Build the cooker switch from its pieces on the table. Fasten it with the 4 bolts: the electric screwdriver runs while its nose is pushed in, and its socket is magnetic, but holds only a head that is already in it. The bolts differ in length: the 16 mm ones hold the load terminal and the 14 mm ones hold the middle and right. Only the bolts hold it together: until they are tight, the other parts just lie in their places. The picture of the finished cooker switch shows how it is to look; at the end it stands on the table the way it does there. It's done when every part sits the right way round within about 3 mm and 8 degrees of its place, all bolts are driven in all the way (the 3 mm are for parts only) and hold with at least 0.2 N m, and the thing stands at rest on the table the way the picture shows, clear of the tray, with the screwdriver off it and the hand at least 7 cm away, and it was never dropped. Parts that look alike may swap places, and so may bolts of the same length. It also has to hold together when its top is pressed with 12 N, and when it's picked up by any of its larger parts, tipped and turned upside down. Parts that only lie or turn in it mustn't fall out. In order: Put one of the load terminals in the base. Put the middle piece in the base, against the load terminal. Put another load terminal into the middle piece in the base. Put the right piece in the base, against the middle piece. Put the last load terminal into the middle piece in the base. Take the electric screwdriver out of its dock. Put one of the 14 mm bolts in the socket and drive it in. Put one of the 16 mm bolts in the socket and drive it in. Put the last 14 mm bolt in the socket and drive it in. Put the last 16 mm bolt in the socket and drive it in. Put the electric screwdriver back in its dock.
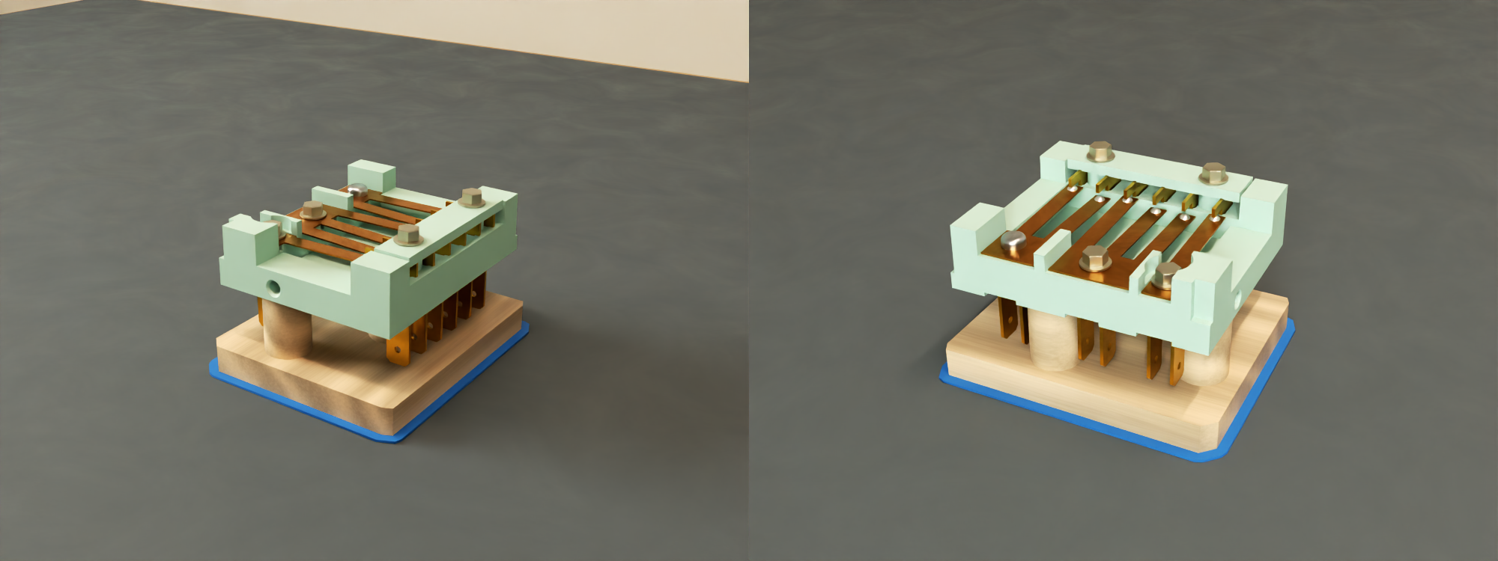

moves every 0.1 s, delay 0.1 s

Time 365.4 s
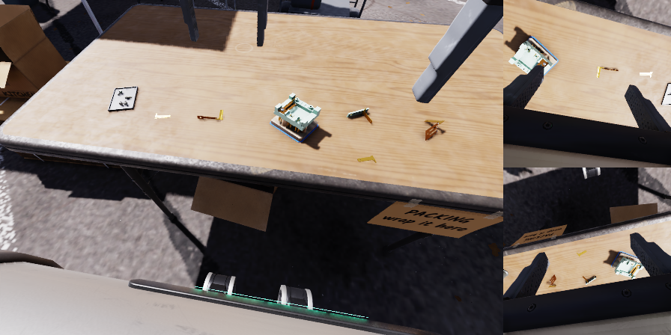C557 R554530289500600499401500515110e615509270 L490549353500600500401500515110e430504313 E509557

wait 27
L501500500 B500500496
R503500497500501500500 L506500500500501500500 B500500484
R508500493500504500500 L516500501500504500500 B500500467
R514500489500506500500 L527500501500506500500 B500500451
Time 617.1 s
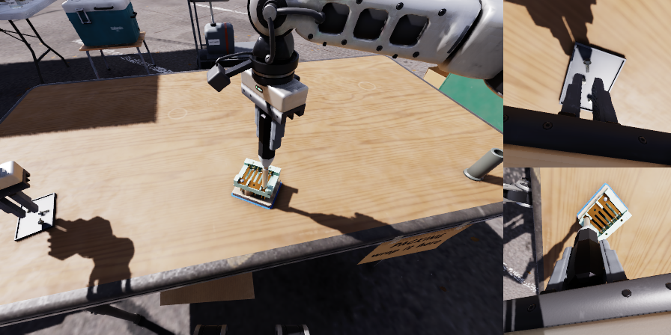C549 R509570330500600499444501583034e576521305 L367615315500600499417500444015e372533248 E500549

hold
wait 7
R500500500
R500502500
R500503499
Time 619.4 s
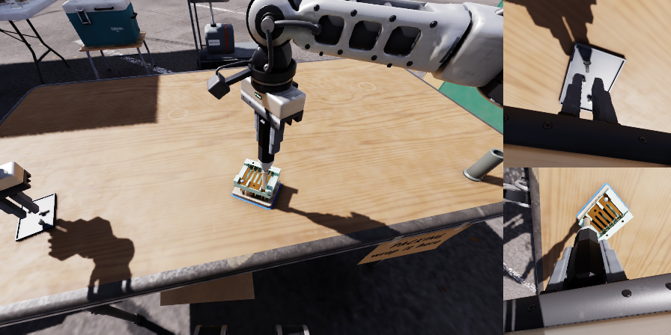C549 R509573330501600499444501583034e576523306 L367615315500600499417500444015e372533249 E500549

hold
hold
hold
R500504500
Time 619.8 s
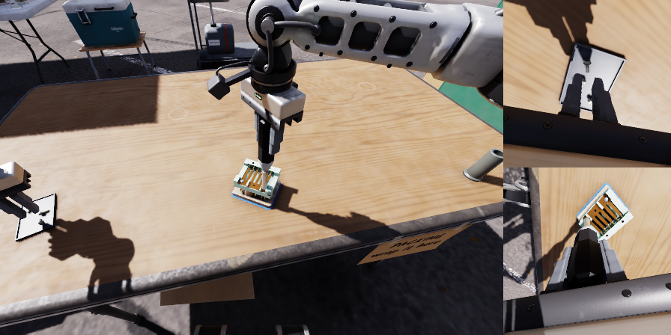C549 R509573330501600499444501583034e576523306 L367615315500600499417500444015e372533249 E500549

hold
R500505500
hold
hold
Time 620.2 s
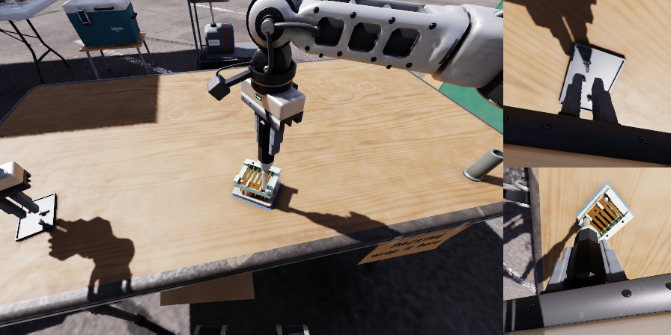C549 R509573330501600499444501583034e576523306 L367615315500600499417500444015e372533249 E500549

R501504500
hold
hold
R500504500
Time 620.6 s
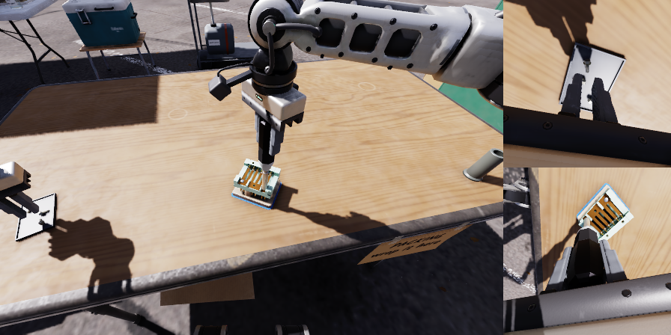C549 R509574330500600499444501583034e576523306 L367615315500600499417500444015e372533249 E500549

hold
hold
R500504500
hold
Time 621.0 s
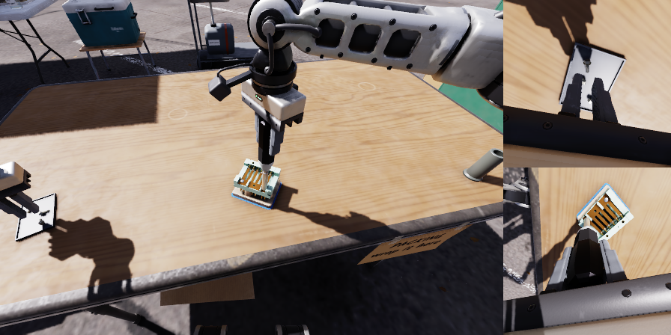C549 R509574330500600499444501583034e576523306 L367615315500600499417500444015e372533249 E500549

R500505500
hold
hold
hold
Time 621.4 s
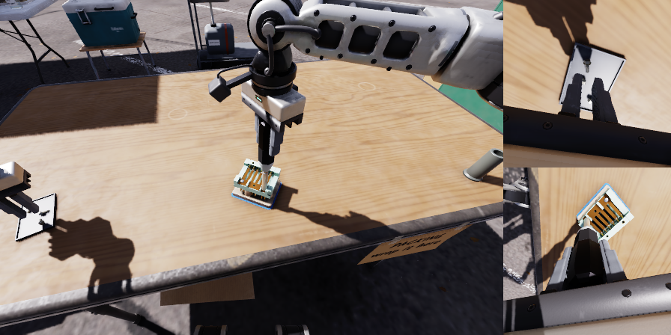C549 R509574330501600499444501583033e576523306 L367615315500600499417500444015e372533249 E500549

hold
hold
hold
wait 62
R500503500 L500504500
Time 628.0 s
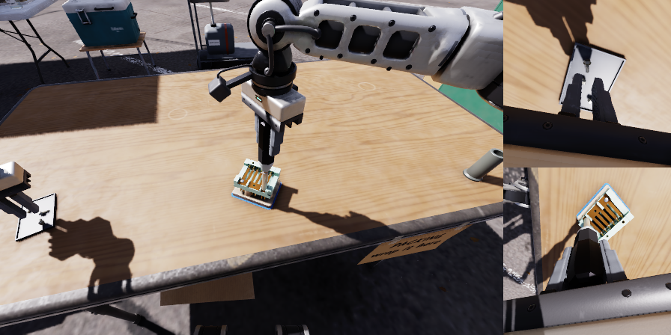C549 R509574330501600499444501583034e576523306 L367615315500600499417500444015e372533249 E500549

R500501500 L501510499
R500497500 L501516499
R499493499 L501518500500501500500
R499485500 L500516500
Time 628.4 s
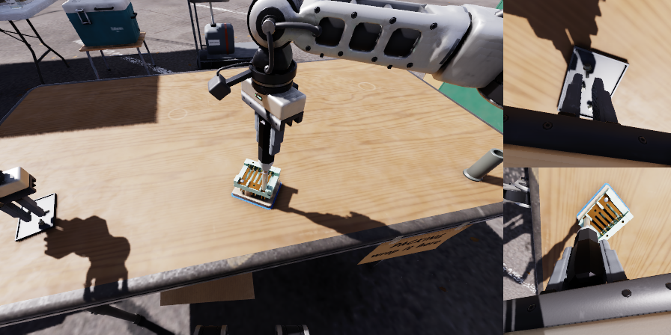C549 R509573330501600499444501583034e576523305 L367620315500600499417500444015e373534250 E500549

R500474500 L500510499
R501470500 L500505500
R502471499
R501475500 L500501500
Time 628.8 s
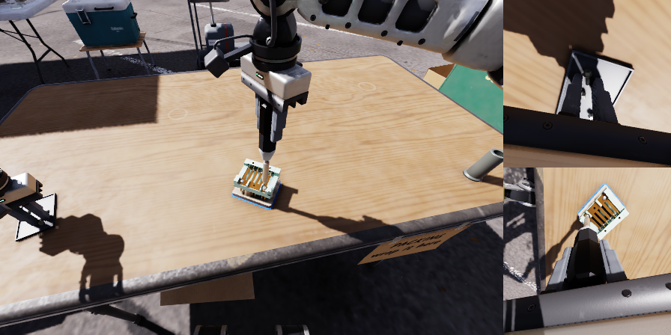C549 R509563330500600499444501583034e576519305 L368624315500600499417500445015e373535251 E500549

R500483500
R499490500
hold
hold
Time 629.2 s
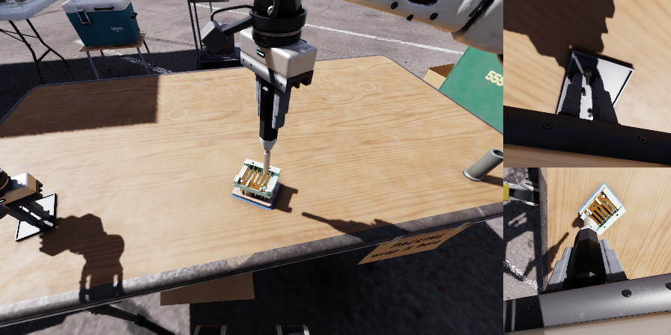C549 R509557330500600499444501583034e575515305 L367624315500600499417500445015e373535251 E500549

L500501500500500500485
hold
hold
hold
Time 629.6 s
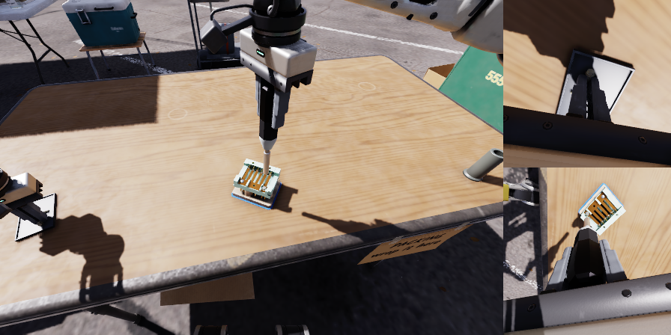C549 R509557330500600499444501583034e575515305 L368624315500600499417500445004e373535251 E500549

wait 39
R497498501 L500499500
R492497503 L500496500
R481495506 L500490501
R469491510 L501484501
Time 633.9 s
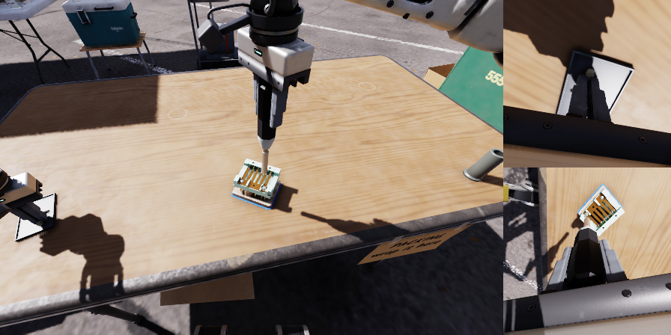C549 R507557330500600499444501583034e573515305 L368623315500600499417500445004e373535251 E500549

R458488514 L507480502500498497500
R450488517 L516479503501495494500
R451491516 L528482505501492490500
R461495512 L542489508500488486500
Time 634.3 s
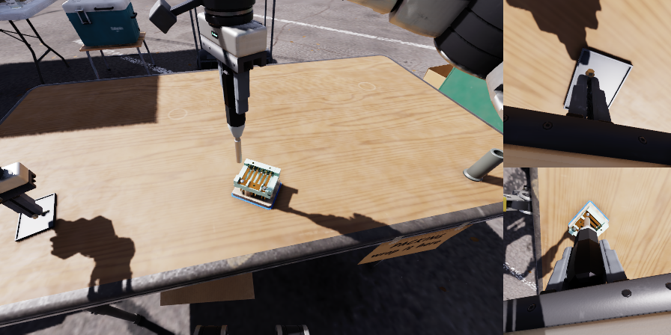C549 R491553336501600498444502583034e554512306 L371615316504600500419504442004e372533248 E500549

R474499508 L552493511499486482500
R487501506 L557495512499485480500
R495501503 L558495512498485480500
R499501501 L557496512497485480500e503502512
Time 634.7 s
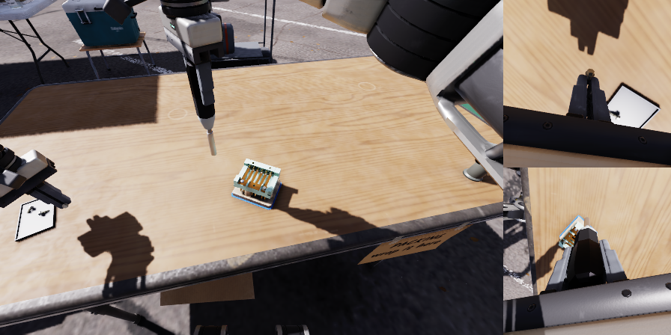C549 R478552340501600499444501583034e539511304 L392612320528596503435521427004e373534250 E500549

L556496512496486479500
L554493513495486479500
L554493513494487479500
L554495514493488479500
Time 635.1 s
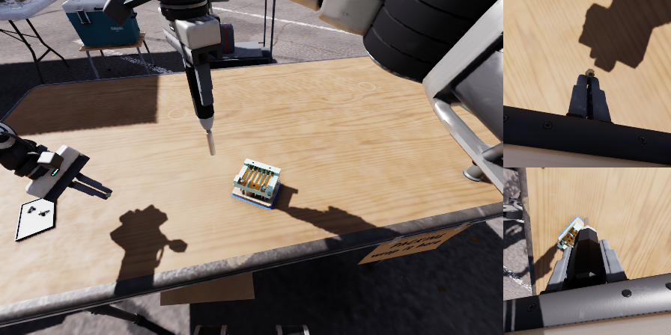C549 R478553340500600499444501583034e539512304 L416609325555584506461532414004e374536256 E500549

L554496513492488479500e508511519
L554494513492489479500
L553492513491490479500
L553493513490491479500
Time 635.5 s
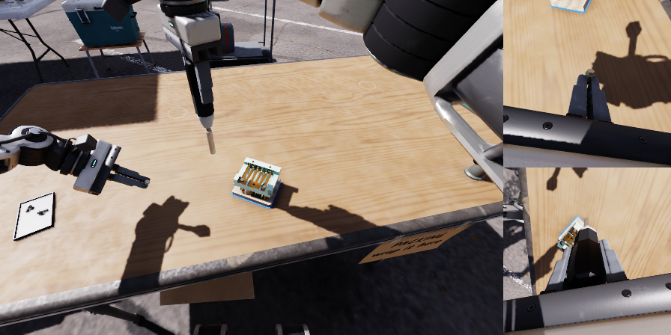C549 R478552340500600499444501583034e538511304 L439605331577564509486530405004e378539264 E500549

L553494513489491478500
L554493513489492478500
L550494511489494480500e521523518
L544495509490496482500
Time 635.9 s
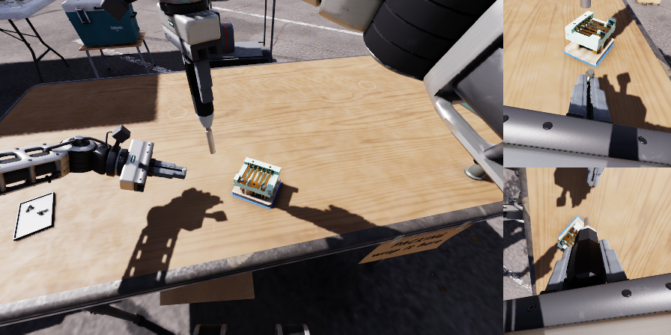C549 R478551340500600499444501583034e538511304 L463602337592538511506515401004e385549272 E500549

L534495506492497486500
L523497503495498491500
L512497502497499495500
L505499500
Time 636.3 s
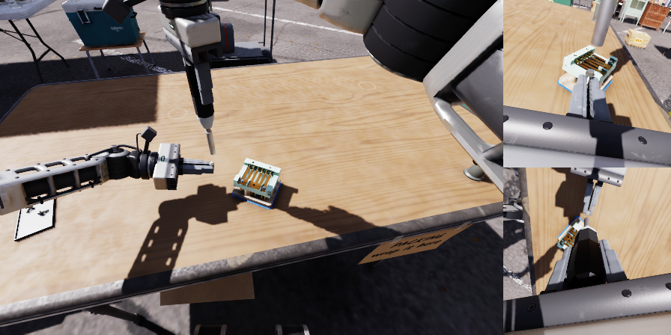C549 R478552340500600499444501583034e539512304 L478601340597519512512500401004e392558277 E500549

hold
hold
hold
hold
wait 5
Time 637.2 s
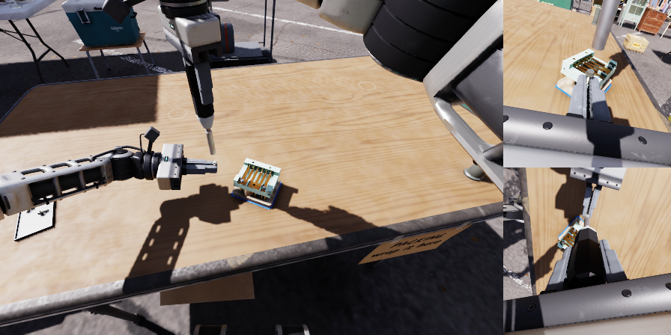C549 R478552340500600499444501583034e539512304 L479601340598518512512499401004e393558277 E500549

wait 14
R500501500
R500505500
R500510499
R501513499
R501512499
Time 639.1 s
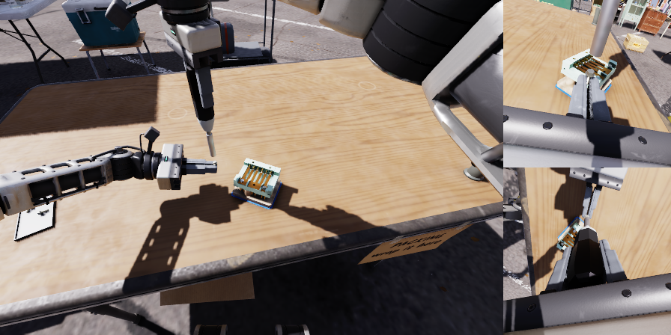C549 R478555340500600499444501583034e539513305 L479601340598518512512499401004e393558277 E500549

R500508499
L500499500
R500499500
hold
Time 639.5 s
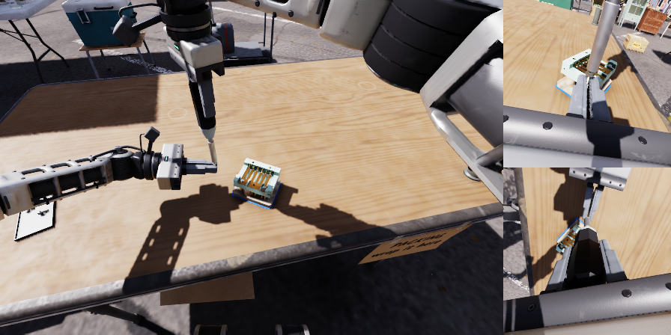C549 R478559340500600499444501583034e540515305 L479601340598518512512499401004e393558277 E500549

hold
hold
R500499500
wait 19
R500499500
R500500500
R500502500
R500502500
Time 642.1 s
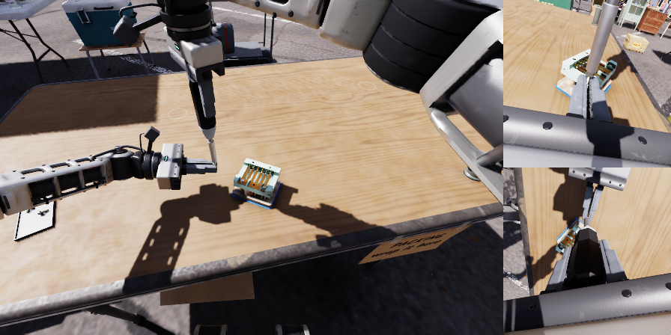C549 R478559340500600499444501583034e540515305 L479601340598518512512499401004e393558277 E500549

R500502500
R500503500 L500498500500500499500
R500503500
R500504500
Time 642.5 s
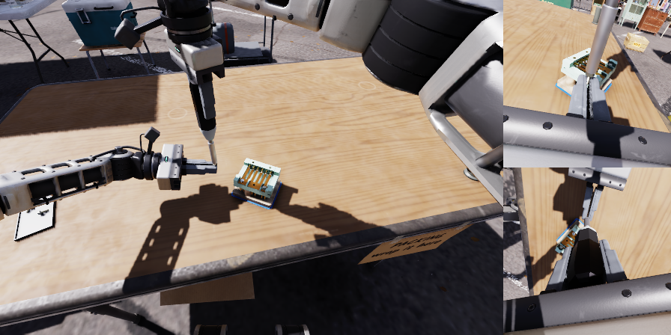C549 R478560340500600499444501583034e540516305 L479602340598518512513499401004e393558277 E500549

R500505500
hold
R500504500
R500503499
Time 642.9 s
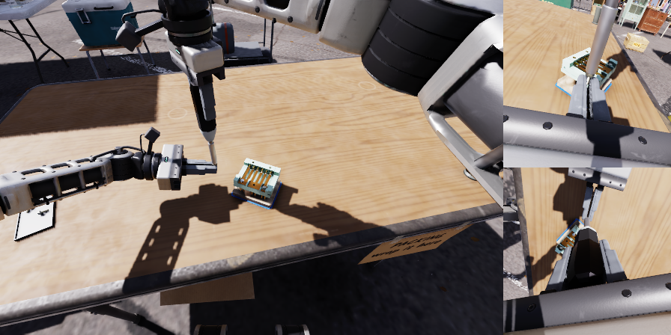C549 R478561340500600499444501583034e540516305 L479602340598518512512498401004e393558277 E500549

R500501499
R500499500
R500498500
R500498500 L500499500
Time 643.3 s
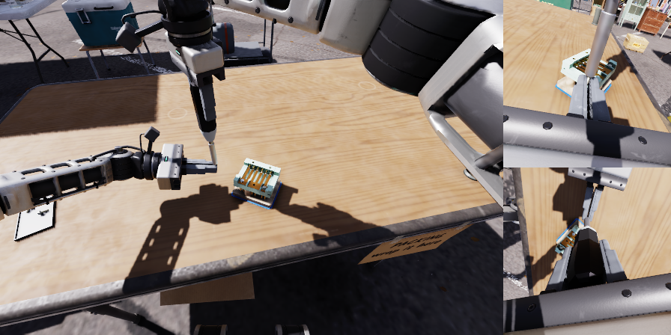C549 R478561340500600499444501583034e540516305 L479601340598518512512499401003e393558277 E500549

hold
hold
hold
hold
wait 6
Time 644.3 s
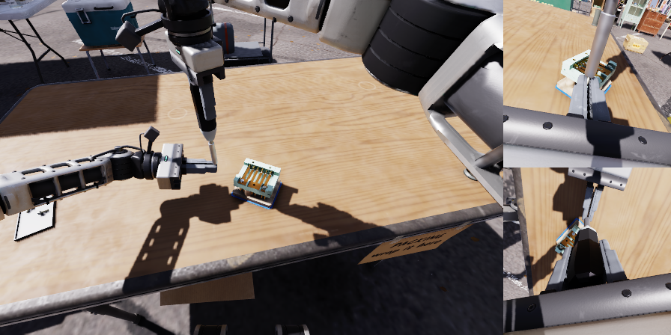C549 R478561340500600499444501583034e540516305 L479601340598517512512499401003e393558277 E500549

hold
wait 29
L500501500500500500514
hold
hold
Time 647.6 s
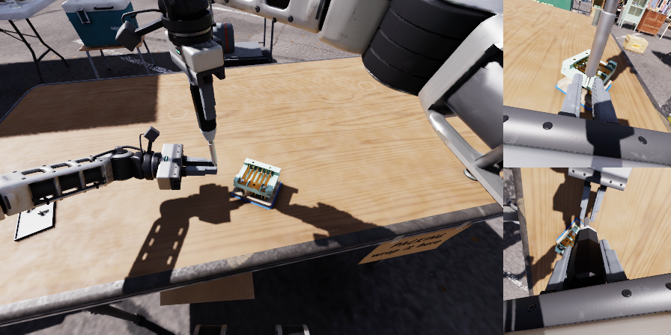C549 R478561340500600499444501583034e540516305 L479601340598517512512499401017e393559277 E500549

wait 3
L497499500
L490498500500499501500
R502499500 L484498501499496502500
R507499501 L482498502496491503500
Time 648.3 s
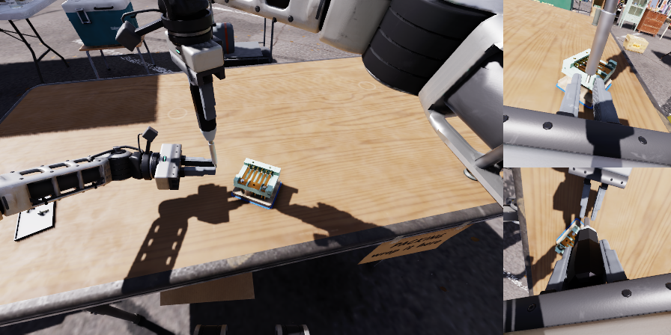C549 R478561340500600499444501583034e540516305 L477601340598518513513499401017e392558277 E500549

R516499503 L483499504493486504500
R527498505 L484501506491480506500
R537497506 L485503507490474507500
R544496505 L485502508489471506500
